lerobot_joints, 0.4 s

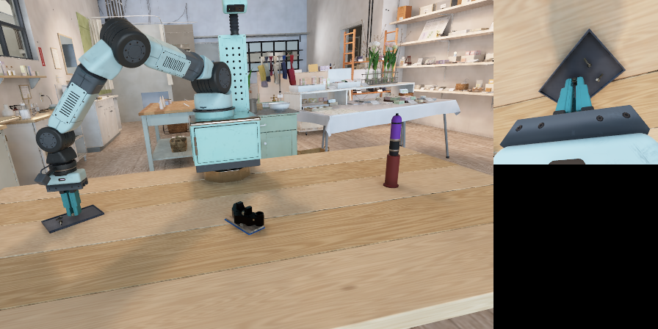R joints 40 68 -34 90 54 39 84, 243 -497 27, 0 -1 -100, -8 -100 1, 9. Camera 1149 -133 392, -94 18 -29, 20 98 -6
{"j1.pos": 39.9, "j2.pos": 68.4, "j3.pos": -33.7, "j4.pos": 89.7, "j5.pos": 54.1, "j6.pos": 39.3, "j7.pos": 83.8, "grip.pos": 9}

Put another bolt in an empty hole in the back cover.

{"j1.pos": 40.6, "j2.pos": 69.5, "j3.pos": -33.1, "j4.pos": 89.0, "j5.pos": 54.6, "j6.pos": 38.7, "j7.pos": 83.3, "grip.pos": 9}
